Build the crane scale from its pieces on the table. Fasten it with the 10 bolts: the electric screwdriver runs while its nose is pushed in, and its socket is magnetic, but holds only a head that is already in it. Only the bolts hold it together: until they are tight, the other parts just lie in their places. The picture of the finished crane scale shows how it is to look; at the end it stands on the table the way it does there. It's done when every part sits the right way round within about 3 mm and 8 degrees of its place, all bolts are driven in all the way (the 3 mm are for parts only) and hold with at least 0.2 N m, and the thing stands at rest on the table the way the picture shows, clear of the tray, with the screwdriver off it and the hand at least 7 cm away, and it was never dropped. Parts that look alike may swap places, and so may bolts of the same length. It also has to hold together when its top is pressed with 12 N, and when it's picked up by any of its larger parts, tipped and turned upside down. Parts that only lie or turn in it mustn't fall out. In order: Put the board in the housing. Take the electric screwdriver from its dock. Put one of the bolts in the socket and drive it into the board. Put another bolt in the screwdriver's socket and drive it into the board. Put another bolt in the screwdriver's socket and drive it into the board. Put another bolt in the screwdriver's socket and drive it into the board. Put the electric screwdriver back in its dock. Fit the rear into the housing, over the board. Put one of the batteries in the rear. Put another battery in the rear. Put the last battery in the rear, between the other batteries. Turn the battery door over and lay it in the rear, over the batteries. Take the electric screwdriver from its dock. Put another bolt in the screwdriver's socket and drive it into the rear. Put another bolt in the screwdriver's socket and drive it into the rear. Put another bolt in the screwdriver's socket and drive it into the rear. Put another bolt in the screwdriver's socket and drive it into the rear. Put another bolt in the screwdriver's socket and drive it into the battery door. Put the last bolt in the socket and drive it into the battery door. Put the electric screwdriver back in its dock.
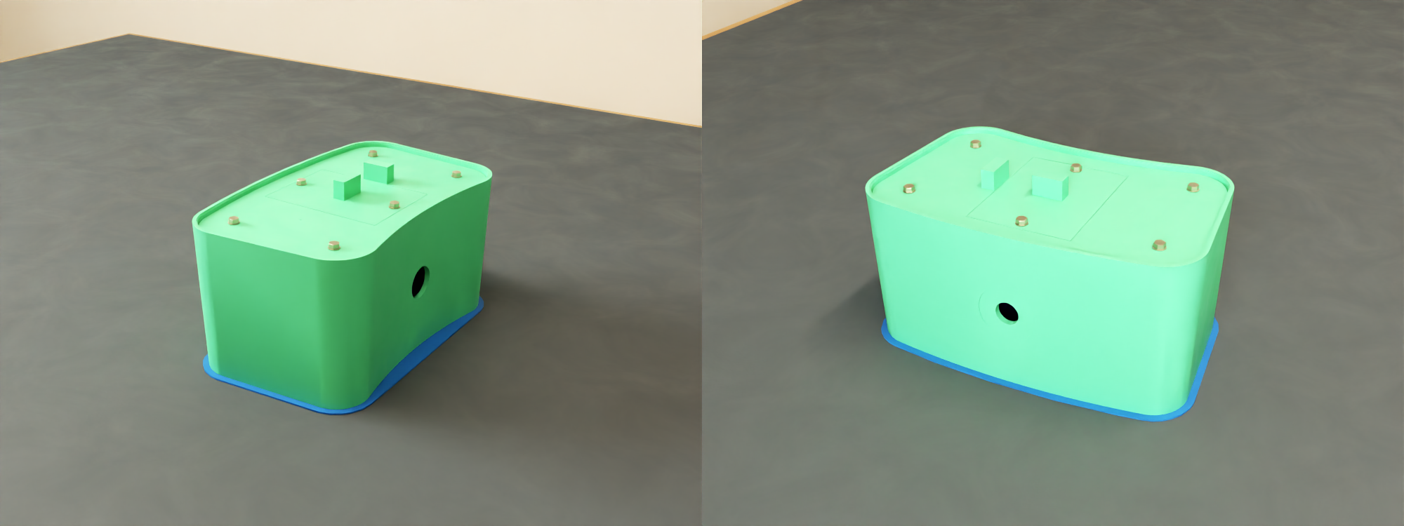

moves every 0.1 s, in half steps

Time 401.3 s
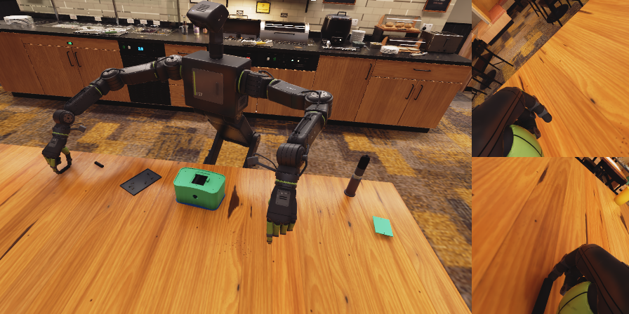C536 R315674469500600499473499404031t515515625i515579626m506543574r490540566l479539560e355603556 L532638361500600500525500597037t515489624i515418625m506457574r490460566l479461559e577581450

Rt501509499i501491499m501500497r500500497l500500497
Rt501510499i501490499l501500497
Rt500511499i500490499m500500497r500500497
Ri501490499m500500497r500500497l501501498
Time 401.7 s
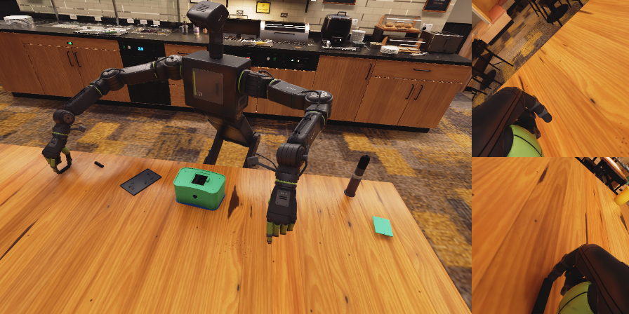C536 R315674469500600499473499404029t515516624i515577625m507543571r490540563l479539557e355603556 L532638361500600500525500597037t515489624i515418625m506457574r490460566l479461559e577581450

Rm500500497r500500497l500500498
Rm500500497r500500497l500500498
Rm500500497r500500497l500500498
Rm500500497l500501498
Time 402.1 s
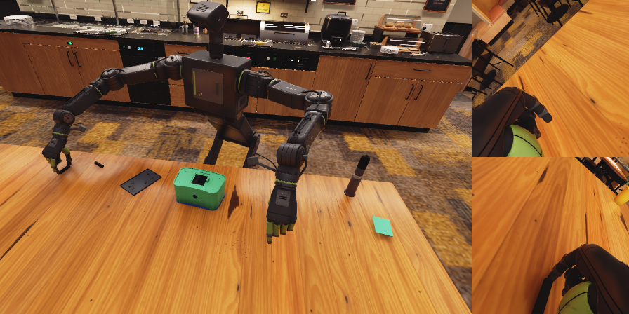C536 R315674469500600499473499404029t515516624i515577625m506544567r490540560l479540554e355603556 L532638361500600500525500597037t515489624i515418625m506457574r490460566l479461559e577581450

Rm500500497r500501497l500501498
Rm500500497l500501498
Rt501511499m500501498
Rr499501499l500501499
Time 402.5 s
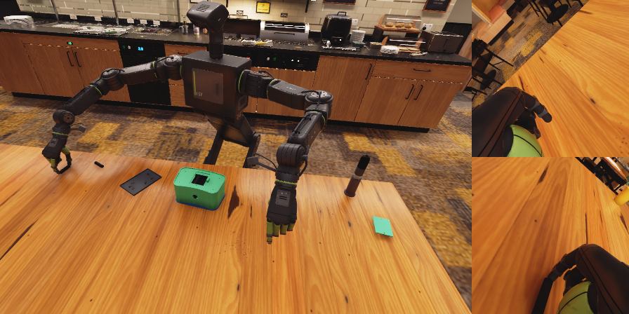C536 R315674469500600499473499404029t515517624i515578626m506544563r490541557l479541551e355603556 L532638361500600500525500597037t515489624i515418625m506457574r490460566l479461559e577581450

Rm500501499
Rr499501499
Rr500502499
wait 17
R502492501
R502476501
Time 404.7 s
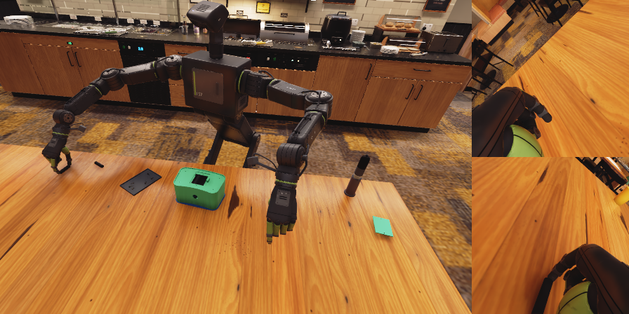C536 R315674469500600499473499404029t515517624i515578626m506545563r490543556l478542551e355602556 L532639361500600500525500597037t515489624i515418625m506457574r490460566l479461559e577581450

R502460501
R500450500
R502456501
R502474501
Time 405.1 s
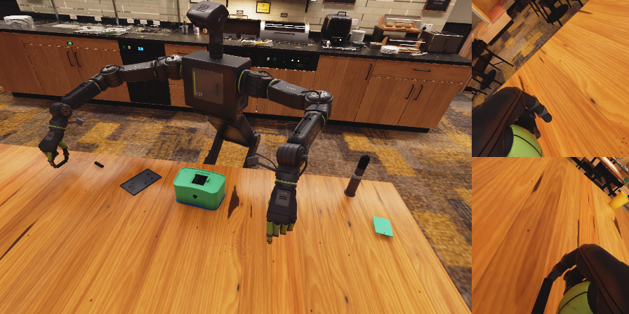C536 R315666468499600498473498404029t515517625i515578626m506545563r490543556l478542551e354599558 L532638361500600500525500597037t515489624i515418625m506457574r490460566l479461559e577581450

hold
hold
hold
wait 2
L501488503
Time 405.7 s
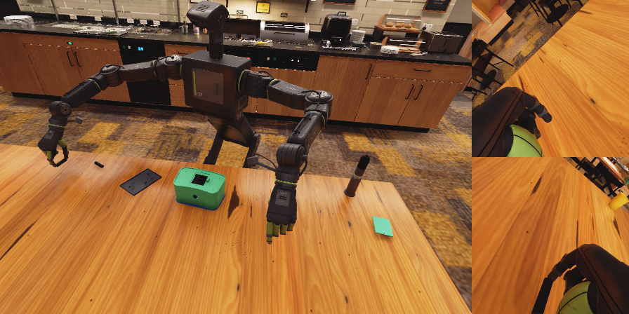C536 R316664468500600499473499404029t515517625i515578626m506545563r490543556l478542551e354599558 L532638361500600500525500597037t515489624i515418625m506457574r490460566l479461559e577581450

Rt502510499 L499466502
L500442500
L500420500
Rt500510498 L499414502
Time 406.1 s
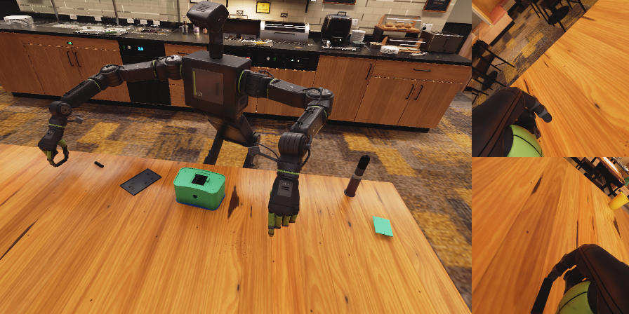C536 R316664468500600499473499404029t516517625i515578626m506545563r490543556l478542551e354599558 L532630361500600500525500597037t515489624i515418625m506457574r490460566l479461559e577578451

L499428502
L502450501
L502476501
hold
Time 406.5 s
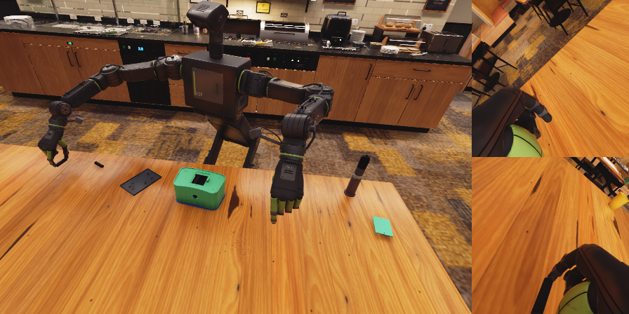C536 R315664469500600499473499404029t516517624i515578626m506545563r490543556l478542551e354599558 L532616361500600500525500597037t515489624i515418625m506457574r490460566l479461559e576575450

hold
hold
B500500501
Rt500510499 B500500508
B500500520
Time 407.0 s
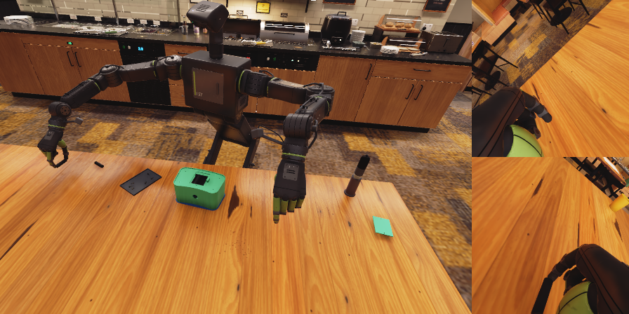C536 R317664466500600499475499403029t516517624i515578626m506545563r490543556l478542551e354599557 L535616362501600500523500597037t515489624i515418625m506457574r490460566l479461559e577575451

B500501532
L502498501 B500501543
B500501553
B500501561
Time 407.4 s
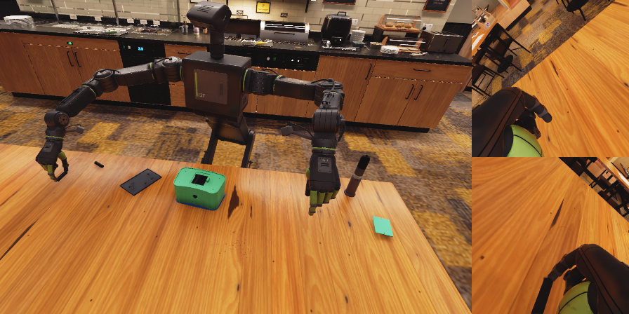C536 R331664442500600499489499401029t516517624i515578626m506545563r490543556l478542551e354599540 L561616371501600500509500600037t515489624i515418625m506457574r490460566l479461559e589575463

B500501568
B500501573
B500501575
B500502575
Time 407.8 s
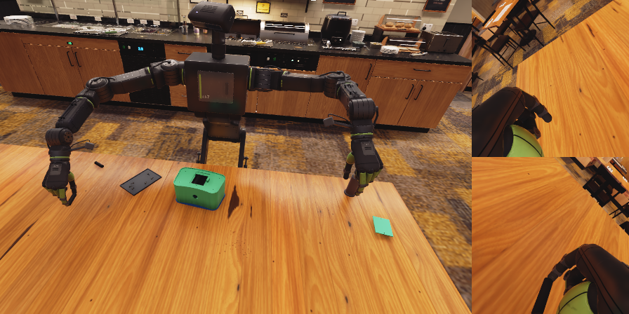C536 R355664414500600499509499400029t516517624i515578626m506545563r490543556l478542551e359599511 L594616389500600500489500599037t515489624i515418625m506457574r490460566l479461559e605575488

B500502573
B500501569
B500501564
B500501556
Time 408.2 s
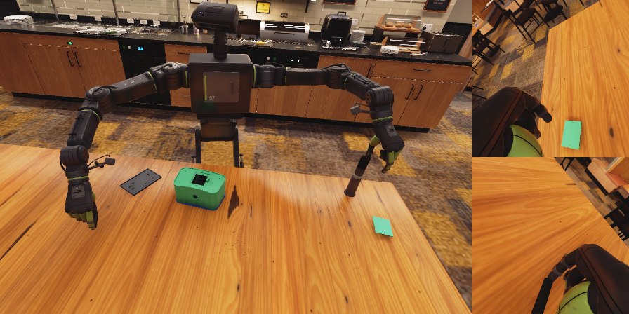C536 R390664386500600499532499405029t516517624i515578626m506545563r490543556l478542551e370599485 L630616418500600500466500594037t515489624i515418625m506457574r490460566l479461559e616575515

B500501547
B500500536
B500500525
B500500512
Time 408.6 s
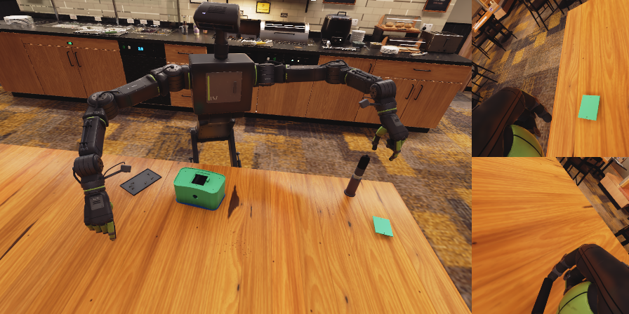C536 R407664378500600499541499409029t516517624i515578626m506545563r490543556l478542551e379599472 L642616433500600500457500590037t515489624i515418625m506457574r490460566l479461559e619575530

hold
hold
hold
hold
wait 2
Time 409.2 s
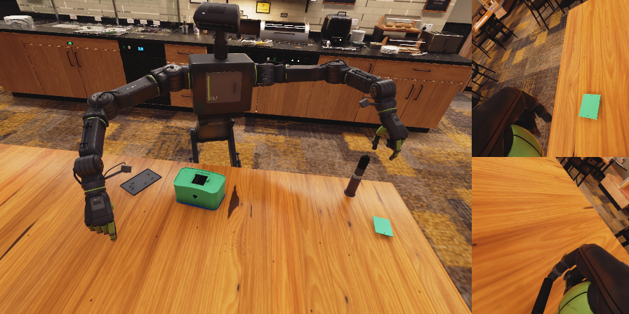C536 R407664378501600499541499409029t516517624i515578626m506545563r490543556l478542551e379599471 L642616433501600500457500590037t515489624i515418625m506457574r490460566l479461559e619575530

hold
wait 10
R509484508500490500500
R524464519500476500500
R531450526500468500500
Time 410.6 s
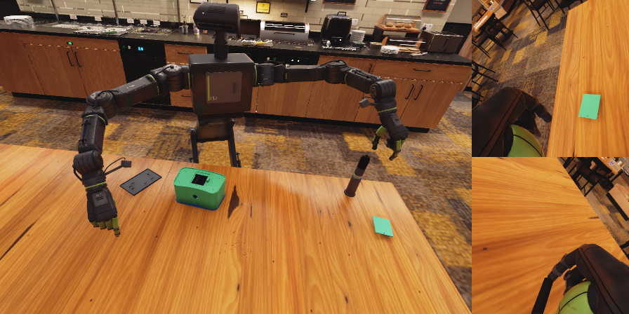C536 R410659380501600499551499414029t516517624i515578626m506545563r490543556l478542551e378598472 L642616433501600500457500590037t515489624i515418625m506457574r490460566l479461559e619575530

R537448529502466501500
R538448530502464501500
R536448530502462501500
R534454529500464500500
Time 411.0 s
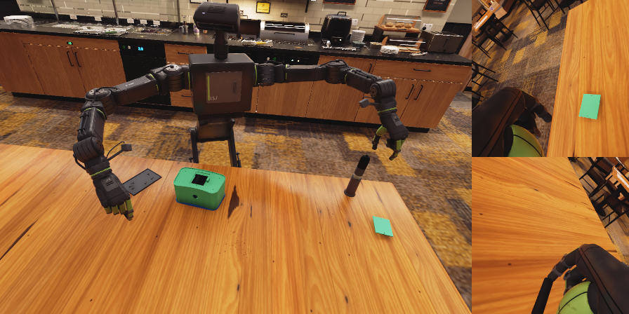C536 R418648386500600499573500432029t516517624i515578626m506545563r490543556l478542551e377595473 L642616433500600500457500590037t515489624i515418625m506457574r490460566l479461559e619575530

R536462530500464500500
R536472530502464501500
R537480531503462499500
R537486531502464501500
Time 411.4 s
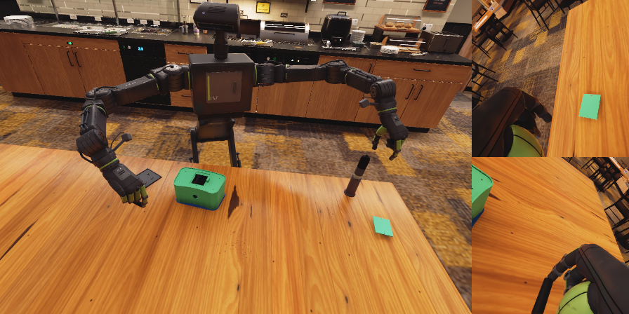C536 R426643393499600500589501455029t516517624i515578626m506545563r490543556l478542551e378594472 L642616433500600500457500590037t515489624i515418625m506457574r490460566l479461559e619575530

R537492531500464500500e512496488
R537494531500464500500 Le499500497
R537498529500464500500e514500485
R536500530502464501500
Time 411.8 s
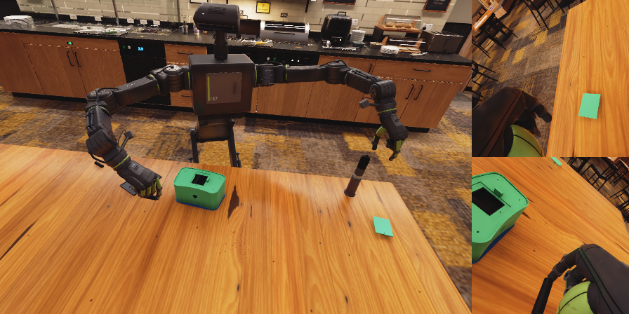C536 R435643399499600499598501481029t516517624i515578626m506545563r490543556l478542551e380594469 L642617433500600500457500590037t515489624i515418625m506457574r490460566l479461559e619575530

R535492528500464500500
R534498529500464500500
R534500532501464503500
R536498530501464503500
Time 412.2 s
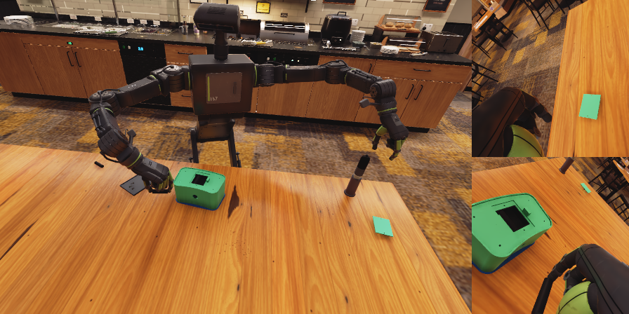C536 R443643405497600499600503509029t516517624i515577626m506545563r490543556l478542551e384595466 L642616433500600500457500590037t515489624i515418625m506457574r490460566l479461559e619575530

R537494529500464500500
R534496529500462500500
R534498529502462501500
R536498530502464501500
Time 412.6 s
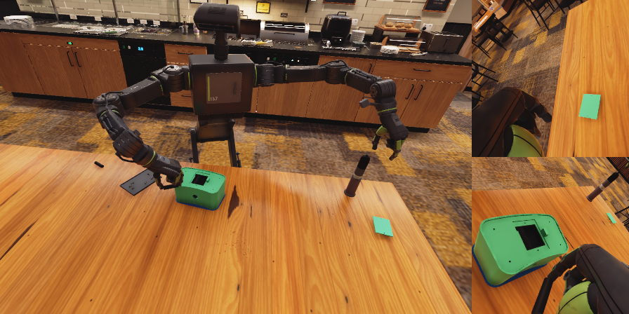C536 R451642411498600498593503537029t516517624i515577626m506545563r490543556l478542551e389596462 L642616433500600500457500590037t515489624i515418625m506457574r490460566l479461559e619575530

R536498530499464502500
R534498532499464502500e527496481
R533498531500464500500
R534498529500464500500
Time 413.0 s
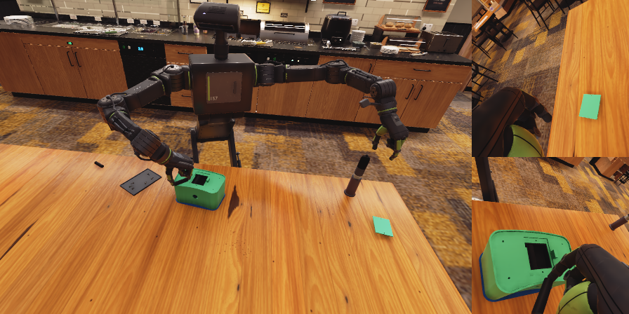C536 R459642418497600497579504561029t516517624i515577626m506545563r490543556l478542551e394595458 L642616433500600500457500590037t515489624i515418625m506457574r490460566l479461559e619575530

R534500529502464501500
R534500529502464501500
R533500531500464500500
R534500532499464502500
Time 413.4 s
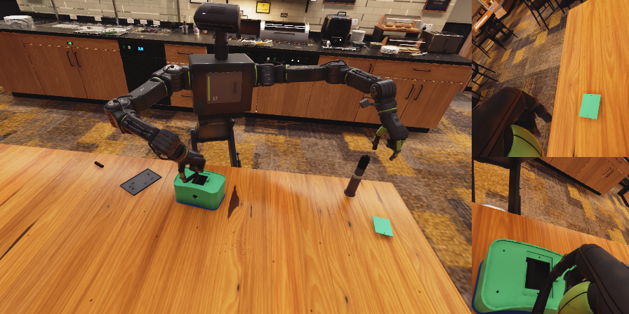C536 R467642424498600496559504581029t516517624i515577626m506545563r490543556l478542551e401596454 L642616433500600500457500590037t515489624i515418625m506457574r490460566l479461559e619575530

R534498532499464502500e535494484
R534498532498464499500
R533500531500464500500
R529508526500468500500
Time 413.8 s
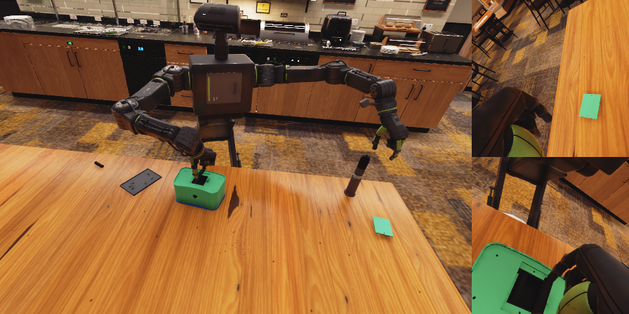C536 R474642430498600495537505593029t516517624i515577626m506545563r490543556l478542551e409596451 L642616433500600500457500590037t515489624i515418625m506457574r490460566l479461559e619575530

R523518520500474500500
R513514513500484500500
R503504506
R498500503
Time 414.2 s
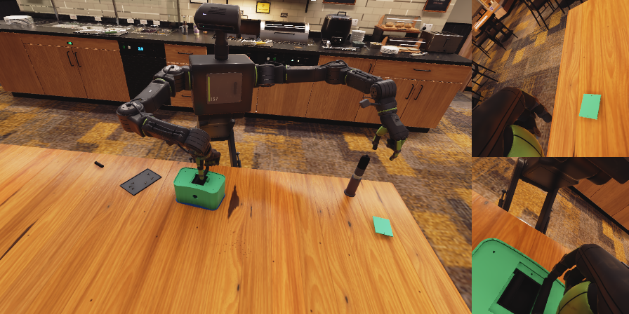C536 R478645433498600495525505597029t516517624i515577626m506545563r490543556l478542551e414597449 L642616433500600500457500590037t515489624i515418625m506457574r490460566l479461559e619575530

hold
hold
hold
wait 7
R496504502498500499500
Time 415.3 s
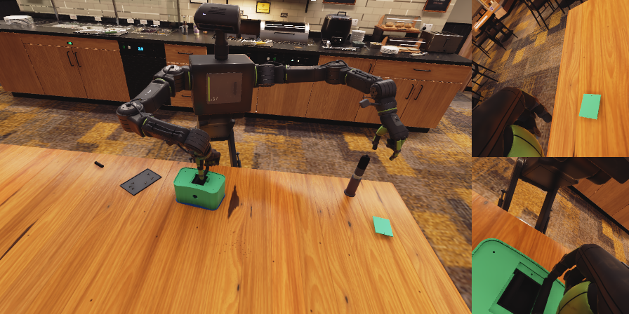C536 R478646433499600495525505597029t516517624i515577626m506545563r490543556l478542551e414597450 L642616433500600500457500590037t515489624i515418625m506457574r490460566l479461559e619575530

R490520501498502499500
R487530502
R490520501
hold
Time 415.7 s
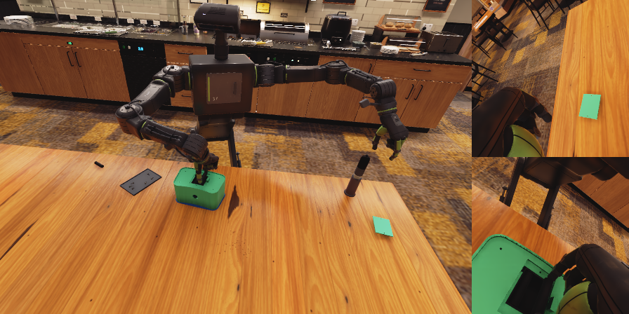C536 R476650433499600494526506596029t516517624i515577626m506545563r490543556l478542551e412600450 L642616433500600500457500590037t515489624i515418625m506457574r490460566l479461559e619575530

hold
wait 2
R499502502
R499504502
R496506502
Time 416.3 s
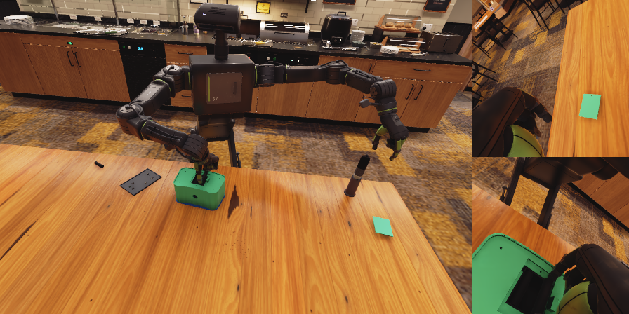C536 R476651433499600494526506596029t516517624i515577626m506545563r490543556l478542551e412600450 L642616433500600500457500590037t515489624i515418625m506457574r490460566l479461559e619575530

R496506502
R499506502
R499504502
R499504502
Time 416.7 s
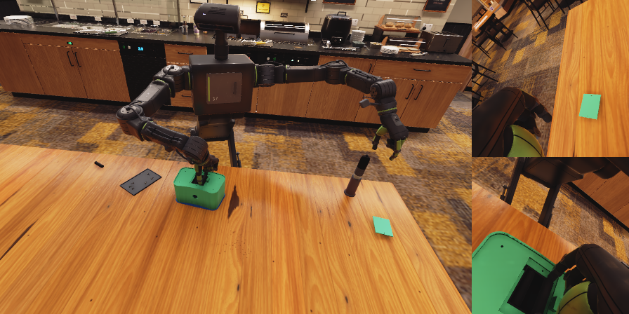C536 R476652433499600494526506596029t516517624i515577626m506545563r490543556l478542551e412601450 L642616433500600500457500590037t515489624i515418625m506457574r490460566l479461559e619575530

R497498501
R497498501
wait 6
R499500502
R498500503
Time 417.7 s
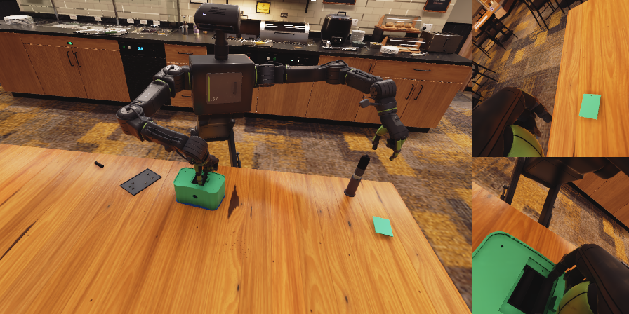C536 R476652433499600494526506596029t516516624i515577626m506545563r490543556l478542551e412601451 L642616433500600500457500590037t515489624i515418625m506457574r490460566l479461559e619575530

hold
R498502503
hold
R498500503
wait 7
Rt500508499i500493499
Rt500503500i500498500
Rt500499500i500501500
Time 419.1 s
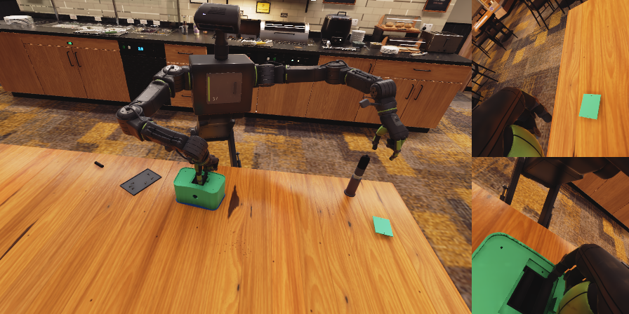C536 R476653433499600494526506596030t515516624i515577625m506545563r490543556l478542551e412601451 L642616433500600500457500590037t515489624i515418625m506457574r490460566l479461559e619575530

Rt500497500i500503500
Rt500496500i500505500
hold
hold
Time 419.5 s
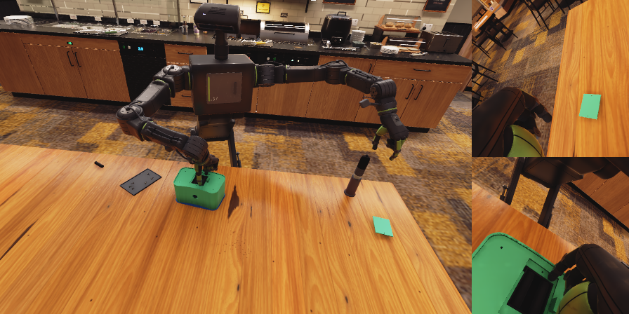C536 R476653433499600494526506596034t515512625i515579625m506545563r490543556l478542551e412601451 L642616433500600500457500590037t515489624i515418625m506457574r490460566l479461559e619575530

Ri500504500
hold
Ri500505500
hold
